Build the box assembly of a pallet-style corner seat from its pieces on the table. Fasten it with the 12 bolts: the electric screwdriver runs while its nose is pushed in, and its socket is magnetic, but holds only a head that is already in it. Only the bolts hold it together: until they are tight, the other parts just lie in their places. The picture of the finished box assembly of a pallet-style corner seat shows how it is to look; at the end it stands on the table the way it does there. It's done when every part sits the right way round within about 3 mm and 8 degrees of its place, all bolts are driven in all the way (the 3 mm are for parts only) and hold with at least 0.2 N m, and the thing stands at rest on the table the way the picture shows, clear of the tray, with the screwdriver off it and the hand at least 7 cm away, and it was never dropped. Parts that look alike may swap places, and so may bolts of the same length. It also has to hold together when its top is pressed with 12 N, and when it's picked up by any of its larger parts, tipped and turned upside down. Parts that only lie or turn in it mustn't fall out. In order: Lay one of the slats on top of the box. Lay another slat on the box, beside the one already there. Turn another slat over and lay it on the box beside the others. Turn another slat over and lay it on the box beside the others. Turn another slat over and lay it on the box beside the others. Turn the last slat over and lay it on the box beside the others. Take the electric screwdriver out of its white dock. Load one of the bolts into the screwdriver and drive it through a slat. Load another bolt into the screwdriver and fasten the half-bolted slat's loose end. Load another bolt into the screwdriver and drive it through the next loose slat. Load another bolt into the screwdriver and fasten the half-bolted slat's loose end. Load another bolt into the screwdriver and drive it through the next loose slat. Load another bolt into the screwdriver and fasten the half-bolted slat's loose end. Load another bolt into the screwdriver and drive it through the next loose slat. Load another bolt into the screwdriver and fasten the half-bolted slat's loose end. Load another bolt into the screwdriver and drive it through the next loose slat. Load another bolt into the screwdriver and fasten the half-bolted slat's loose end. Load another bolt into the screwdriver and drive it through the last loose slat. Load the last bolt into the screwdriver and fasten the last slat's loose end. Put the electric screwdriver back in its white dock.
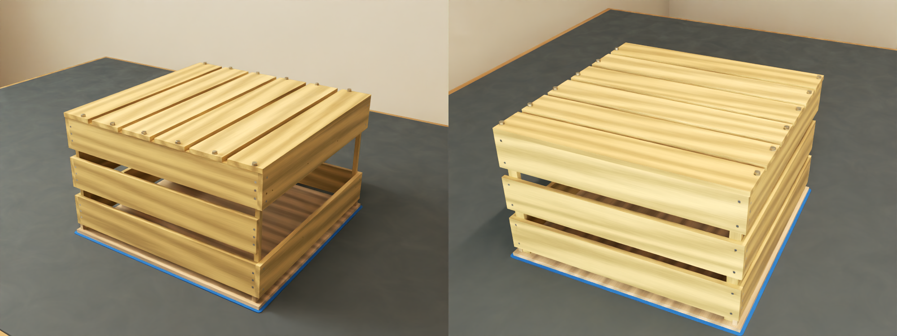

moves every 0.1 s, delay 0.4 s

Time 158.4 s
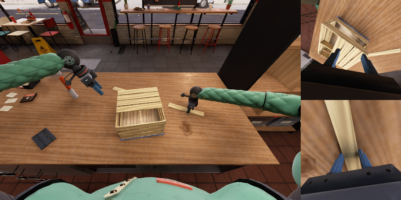C549 R581693389500600500534500594045e668587311 L428615367542591499453522585066e314564280 E500548

R484462497502486512500 L534490501492490485500
R480458498503481516500 L534490501491491485500
R478458498504478518500 L534491501490491484500
R476459498506477519500e507494492 L534491502490491484500
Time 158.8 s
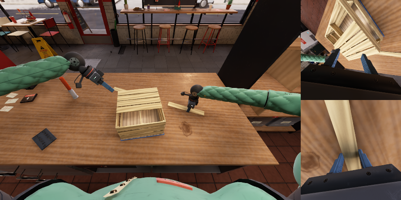C549 R579687389497600500530501595045e669585310 L444613368561579500446542573066e316568283 E500548

R474460498508477520500 L534490502490492485500
R474461497509478520500 L533490501489493485500e512516518
R473460497511478521500 L533490501488493485500
R473460497513479521500 L532490501488494485500
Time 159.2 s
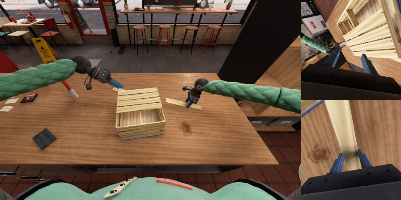C549 R572673388479598501509501600045e673580305 L456609369575566500447560560066e318573288 E500548

R473460497514481520500 L532490501488495485500
R472460497516481520500e499508498 L532490502488495484500
R472460497517483520500 L531491502488495485500
R471460497518484520500 L530492501488496486500
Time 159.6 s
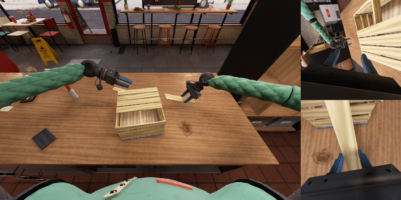C549 R561656387452588500476487596045e676579300 L471605370588548500457579543066e322579294 E500548

R471460497519485520500 L529492500489498487500e520531516
R470460497520486521500 L526492500490498488500
R470461496521488521500 L524492501491498489500
R470461496522490520500e488527505 L521494500493499491500e522532509
